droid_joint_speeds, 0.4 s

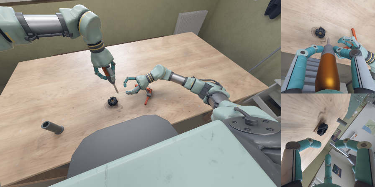R joints 43 43 -56 95 -78 61 93, 475 -62 852, 0 93 -37, 0 37 93, 40, tips 0 -28 133, 24 14 132, -24 14 132. L joints 108 13 -106 89 -94 92 3, 490 3 981, -7 -7 -100, 76 -65 0, 29, tips 0 23 146, 20 -10 145, -20 -10 145. Torso joints 328. Base. Camera 95 -25 1352, 54 -19 -82, -33 -94 0

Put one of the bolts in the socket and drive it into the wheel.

[0.15, 0.33, -0.08, -0.04, 0.02, 0.30, 0.28, 0.81, 0.000, 0.018, -0.001, -0.016, -0.009, 0.000, 0.017, -0.009, 0.000, -0.04, 0.06, -0.14, 0.24, -0.23, -0.11, 0.21, 0.90, 0.000, 0.000, 0.000, 0.000, 0.000, 0.000, 0.000, 0.000, 0.000, 0.000, 0.000, 0.000, 0.000]
